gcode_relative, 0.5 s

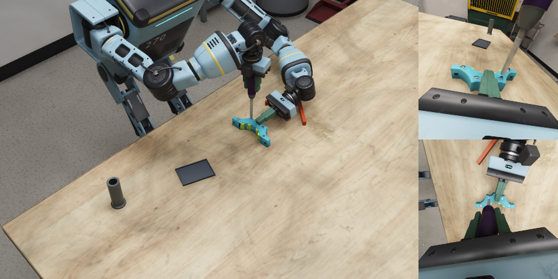R 532 22 188, -2 6 -100, 97 26 0, 29. L 565 30 46, -17 -95 -24, -98 18 -1, 0. Base. Camera 1423 -960 1251, -54 47 -70, 68 73 -4

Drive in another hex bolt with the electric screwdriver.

T1 G91 G1 X0.4 Y0.2 Z-5.0 A0.0 B0.0 C0.0 S0.0
T2 G91 G1 X0.0 Y0.0 Z0.0 A0.0 B0.0 C0.0 S0.1
